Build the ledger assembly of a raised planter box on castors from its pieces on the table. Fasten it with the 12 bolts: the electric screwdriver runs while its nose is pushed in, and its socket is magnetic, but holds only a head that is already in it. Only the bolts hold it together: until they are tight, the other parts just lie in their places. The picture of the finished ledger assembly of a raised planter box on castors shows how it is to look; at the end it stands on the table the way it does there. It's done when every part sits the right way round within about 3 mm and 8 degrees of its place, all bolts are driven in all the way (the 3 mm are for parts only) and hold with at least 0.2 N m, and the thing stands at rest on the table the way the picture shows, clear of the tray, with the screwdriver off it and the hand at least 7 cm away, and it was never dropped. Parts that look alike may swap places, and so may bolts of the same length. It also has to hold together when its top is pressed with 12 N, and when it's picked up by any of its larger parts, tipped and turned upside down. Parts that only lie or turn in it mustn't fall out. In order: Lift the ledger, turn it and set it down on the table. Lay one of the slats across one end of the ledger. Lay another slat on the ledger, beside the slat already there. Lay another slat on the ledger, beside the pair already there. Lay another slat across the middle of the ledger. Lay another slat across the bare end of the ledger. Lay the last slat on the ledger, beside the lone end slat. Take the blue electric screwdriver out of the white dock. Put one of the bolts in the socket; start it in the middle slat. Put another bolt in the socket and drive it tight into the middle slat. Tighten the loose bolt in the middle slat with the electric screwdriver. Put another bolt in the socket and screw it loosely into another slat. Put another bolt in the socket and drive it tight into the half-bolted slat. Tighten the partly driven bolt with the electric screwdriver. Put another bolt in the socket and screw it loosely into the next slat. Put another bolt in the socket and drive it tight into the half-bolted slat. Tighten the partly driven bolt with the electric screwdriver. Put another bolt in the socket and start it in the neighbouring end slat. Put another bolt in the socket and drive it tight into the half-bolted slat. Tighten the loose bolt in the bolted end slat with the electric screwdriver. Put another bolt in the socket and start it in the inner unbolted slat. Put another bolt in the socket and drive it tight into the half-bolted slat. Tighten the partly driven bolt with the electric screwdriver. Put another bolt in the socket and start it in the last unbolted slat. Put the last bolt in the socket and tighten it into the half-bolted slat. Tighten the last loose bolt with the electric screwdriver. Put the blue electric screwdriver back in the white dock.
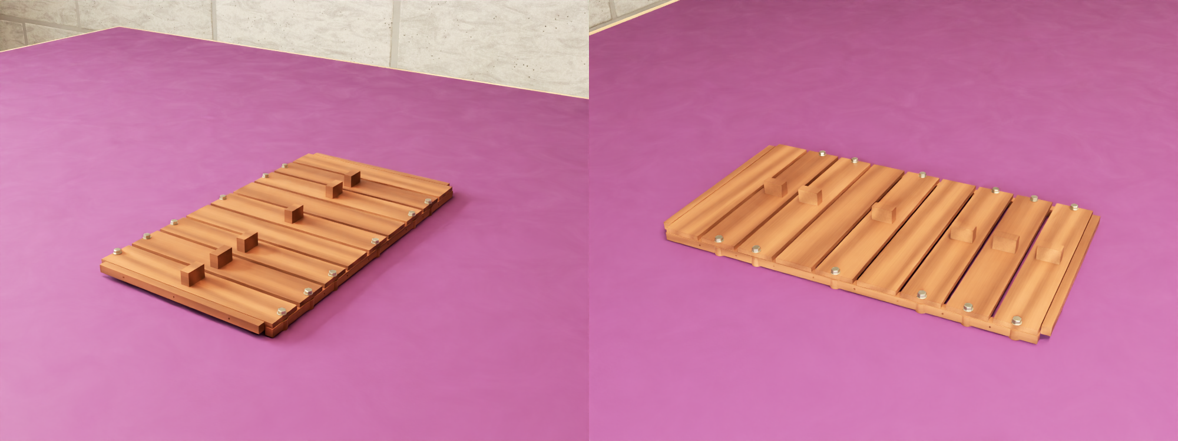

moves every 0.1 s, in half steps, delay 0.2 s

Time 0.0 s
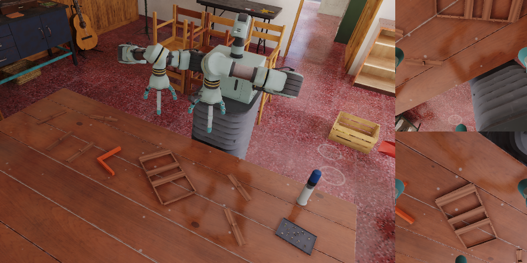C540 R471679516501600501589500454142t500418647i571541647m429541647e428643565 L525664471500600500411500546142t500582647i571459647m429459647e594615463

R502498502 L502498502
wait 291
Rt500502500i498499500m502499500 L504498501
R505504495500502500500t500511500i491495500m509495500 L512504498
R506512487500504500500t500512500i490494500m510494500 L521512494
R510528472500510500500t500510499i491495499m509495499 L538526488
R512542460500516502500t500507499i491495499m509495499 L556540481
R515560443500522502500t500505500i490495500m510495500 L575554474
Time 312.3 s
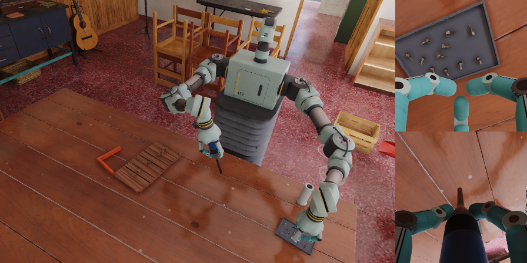C540 R535694448534594493593467515023t500481646i517509646m482509646e487669509 L620737381500600500590500456014t500515633i513492632m487493633e657670442

Rt498519490
Rt498519490
Rt498519490
Rt498519490
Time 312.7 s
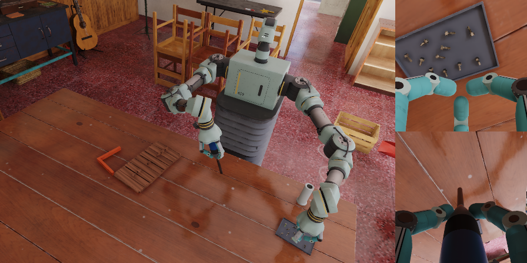C540 R536694447534594494593467515023t500481646i517509646m482509646e488669508 L621737380500600500590500456014t500515633i513492632m487493633e657670442

Rt498519490
Rt498519490
Rt498519490
Rt498519490
Rt498519490
Rt498519490
Rt498519490
Rt498519490
Rt498519490
Rt498519490
Rt498519490
Rt498519490
Rt498519490
Rt498519490
Rt498519490
Rt498519490
Rt498519490
Rt498519490i471485480
Rt498519490
Rt498519490
Rt498519490
Rt498519490
Rt498519490
Rt498519490
Rt498519490
Rt498519490
Rt498519490
Rt498519490
Rt498519490
Rt498519490
Rt498519490
Rt498519490m530486481
Rt498519490
Rt498519490
Rt498519490
Rt498519490
Rt498519490
Rt498519490
Rt498519490
Rt498519490
Rt498519490
Rt498519490
Rt498519490
Rt498519490
Rt498519490
Rt498519490
Rt498519490
Rt498519490
Rt498519490
Rt498519490
Rt498519490
Rt498519490
Rt498519490
Rt498519490
Rt498519490m529486481
Rt498519490
Rt498519490
Rt498519490
Rt498519490
Rt498519490
Rt498519490
Rt498519490
Rt498519490
Rt498519490
Rt498519490
Rt498519490
Rt498519490
Rt498519490
Rt498519490
Rt498519490
Rt498519490
Rt498519489 L501500504
Rt498519489 L499510506500498500500
Rt498519490 L499524508500496500500
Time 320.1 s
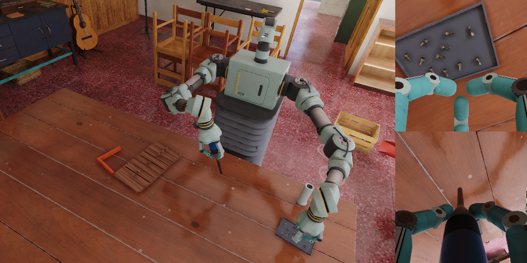C540 R536694447534594493593467515023t500481646i517509646m482509646e488669508 L621737380500600500590500456014t500515633i513492632m487493633e657670442

Rt498519490 L499540508500492500500
Rt498519490 L499548508500492500500
Rt498519490 L499546508500492500500
Rt498519490 L499538508
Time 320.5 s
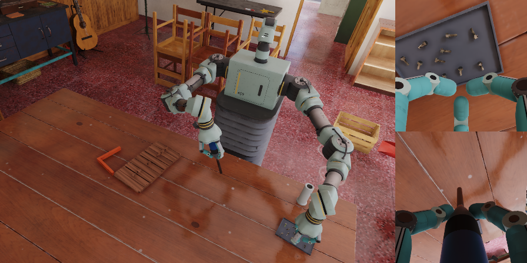C540 R536694447534594493593467515023t500481645i517509646m482509646e488669508 L621742381500600500591501458014t500515633i513492632m487493633e656672442

Rt498519490 L499528506
Rt498519490 L499522504
Rt498519490 L499514504
Rt498519490 L501510504
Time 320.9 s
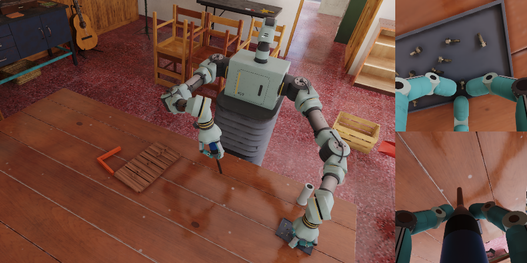C540 R536694447534594494593467515023t500481645i517509646m482509646e488669508 L620749381500600501592501461014t500515633i513492632m487493632e655677442

Rt498519490 L503510506500500498500m498499502
Rt498519490i472485480 Lt500499500i499500500m499499502
Rt498519490 Lt500497499i497502498m501501500
Rt498519490 L503508506t500495498i494504496m504502499
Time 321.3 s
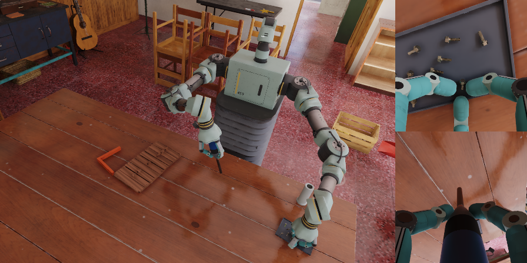C540 R535694448534594493593467515023t500481645i517509646m482509646e488669508 L620750381500600500592500461013t500515632i513492632m489493630e654677442

Rt498519490 Lt500495497i493504495m505503498
Rt498519490 Li495503497
Rt498519490 Lt500498499i497502499m502501501
Rt498519490 Lt500503503i504498504m496498506
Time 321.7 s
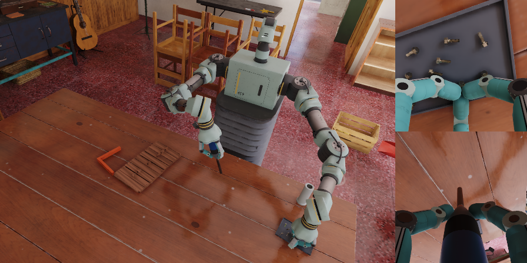C540 R536695447534594494593467515023t500481645i517509646m482509646e488669508 L620751381500600500592500461002t500510630i508496629m493496627e654678442

Rt498519490 Lt500502501i502499502m496498504
Rt498519490 Lt500499500i498501500m499500502
Rt498519490 Lt500495498i494503497m502501500
Rt498519490 Li494503497
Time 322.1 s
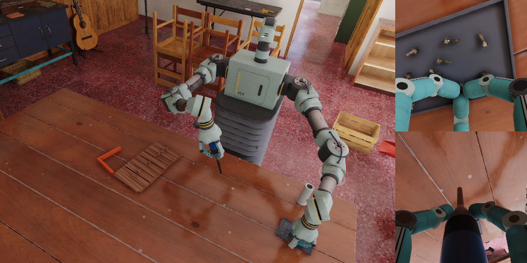C540 R536694448534594493593467515023t500481645i517509646m482509646e488669508 L620750381500600500592500461004t500512631i509495631m493496629e654678443

Rt498519490 Lm502501500
Rt498519490 Lt500499500i498501499m501500502
Rt498519490
Rt498519490
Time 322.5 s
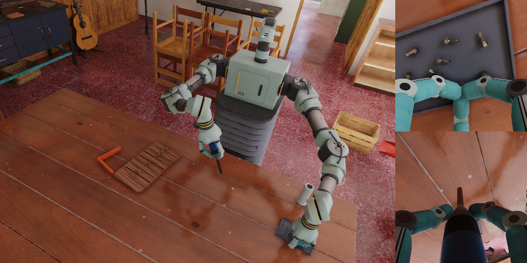C540 R536694448534594493593467515023t500481645i517509646m482509646e488669508 L620751381500600500592500461000t500509631i507496631m493496628e654678443

Rt498519490 Li497501499m501501501
Rt498519490
Rt498519490
Rt498519490 Lt500498499
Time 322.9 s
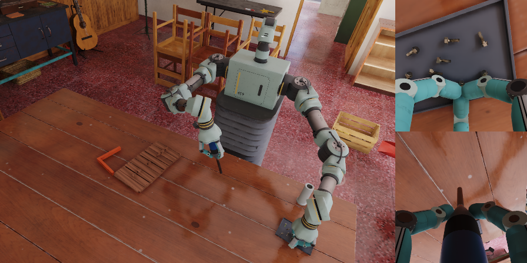C540 R536694448534594493593467515023t500481645i517509646m482509646e488669508 L620750381500600500592500461000t500509631i507496631m494496629e654678443

Rt498519490 Li497501498
Rt498519490
Rt498519490
Rt498519490
Rt498519490
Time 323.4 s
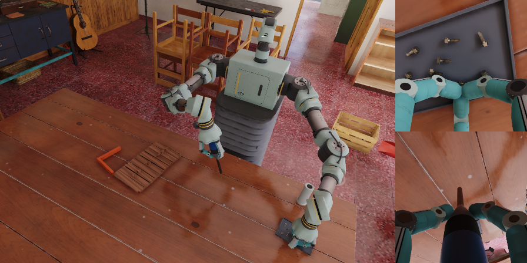C540 R536694448534594493593467515023t500481645i517509646m482509646e488669508 L620750381500600500592500461000t500509631i507496631m494496629e654678443

Rt498519490
Rt498519490
Rt498519490
Rt498519490
Rt498519490
Rt498519490 L501500506m502501500
Rt498519490 L501494506
Rt498519490 L501482506
Rt498519490 L499466508500504500500
Rt498519490 L494450511501512504500m501501500
Rt498519490 L483446521501528508500
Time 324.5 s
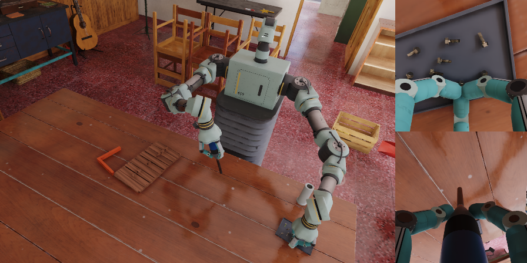C540 R536695447534594494593467515023t500481645i517509646m482509646e488669508 L620750381500600500592500461000t500509631i507496631m494496630e655677443

Rt498519490 L471452531502552514500
Rt498519490 L456462542502576522500
Rt498519490 L446474552499596529500
Rt498519490 L437486561493610534500
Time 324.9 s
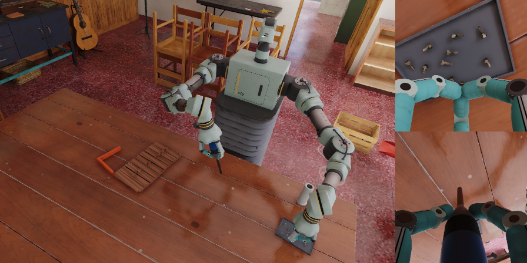C540 R536694448534594493593467515023t500481645i517509646m482509646e488669508 L618742384496600501585504448000t500509631i507496631m494497630e659673443

Rt498519490 L432492566488616538500
Rt498519490 L430494566482618541500
R501498504t498519490 L430494566477618542500
R500500502t498519490 L430494566471616545500
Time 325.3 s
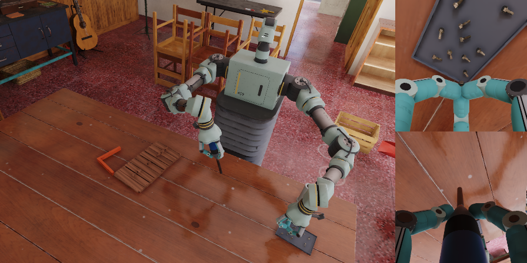C540 R536694447534594494593467515023t500481645i517509646m482509646e488669508 L607739393480598506538513408000t500509631i507496631m494497630e665674444

R502504502t498519490 L432494566465614546500
R502506502t498519490 L432494566461610549500
R505508503t498519490 L430496566456608550500
R503506504t498519490 L430496566450604551500
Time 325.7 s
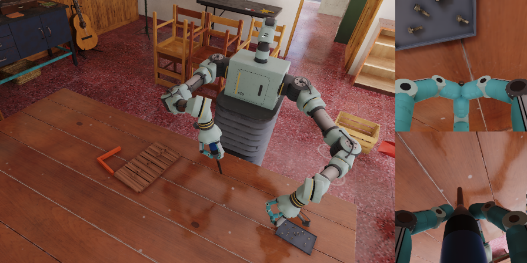C540 R536695447534594493593467515023t500481645i517509646m482509646e488670508 L595739404461591512468498405000t500509631i507496631m494497630e669677446

R502504502t498519490 L430494566444602552500
R500500502498498500500t498519490 L432494566438598555500
Rt498519490 L430494566434594557500
Rt498519490 L430494566430590558500
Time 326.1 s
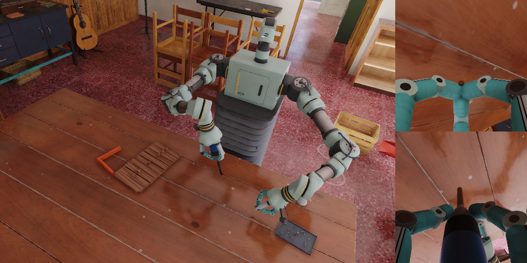C540 R536697447534594494593467515023t500481645i517509646m482509646e488671508 L583738415444581517425460447000t500508631i507496631m494497630e671683449

Rt498519490 L428494567427584559500
Rt498519490 L430494566423580559500
Rt498519490 L430496566419574562500
Rt498519490 L429496564417570562500
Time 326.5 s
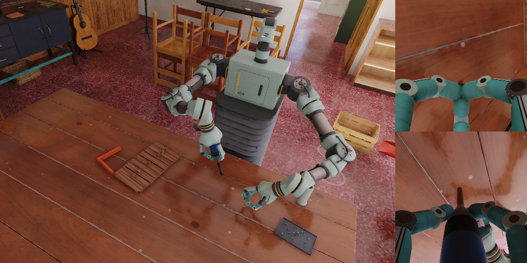C540 R537697447534594493593467516023t500481645i517509646m482509646e488672508 L570737426429567522433426512000t500508631i507496631m494497630e671690451

Rt498519490 L431494562417562560500
Rt498519490 L434490555424550553500
Rt498519490 L443488548438538543500
Rt498519490 L451486536457526531500
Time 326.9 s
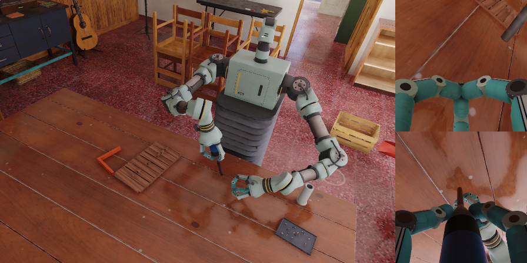C540 R537697447534594493593467516023t500481645i517509646m482509646e488672508 L557737437418551526478430568000t500508631i507496631m494497630e668701455

Rt498519490m529485482 L465488524475514518500
Rt498519490 L478488514
Rt498519490
Rt498519490 L497494505498500500500
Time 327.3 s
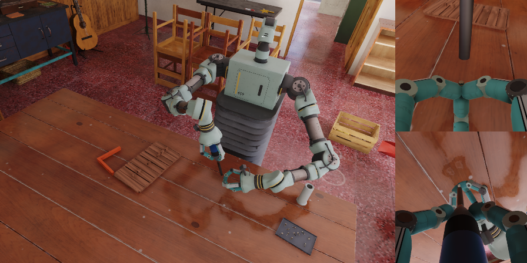C540 R537697447534594493593467516023t500481645i517509646m482509646e488671508 L548735443413541528506452588000t500508631i507496631m494497630e663707458

Rt498519490
Rt498519490
Rt498519490
Rt498519490
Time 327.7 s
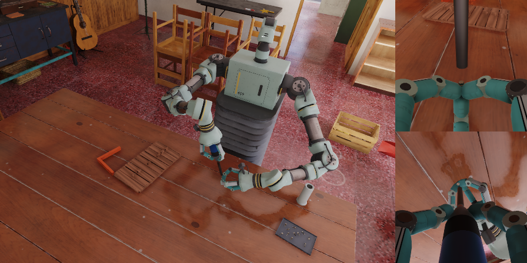C540 R537697447534594493593467516023t500481646i517509646m482509646e488671508 L547734444413540527507454589000t500508631i507496631m494497630e663707457

Rt498519490
Rt498519490m529486481
Rt498519490
Rt498519490
Rt498519490
Rt498519490
Rt498519490
Rt498519490
Rt498519490
Rt498519490
Rt498519490
Rt498519490
Rt498519490
Rt498519490
Rt498519490
Rt498519490
Rt498519490
Rt498519490
Rt498519490
Rt498519490
Rt498519490
Rt498519490
Rt498519490
Rt498519490
Rt498519490
Rt498519490
Rt498519490
Rt498519490
Rt498519490
Rt498519490
Rt498519490
R498504502t498519490
R498514502t498519490
R500522502t498519490
R500522502t498519490
R502518502t498520490m530487481
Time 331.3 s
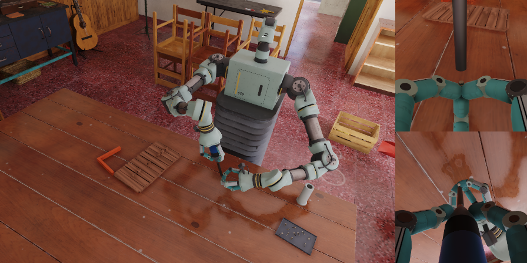C540 R536699447534594493593467516023t500481646i517509646m482509646e488672508 L547734444413540527506454589000t500508631i507496631m494497630e663707458

R504514501t498520490
R505510503t498519490
R505506503498494500500t498519490 L500496502
R501500504488464502500t498520490
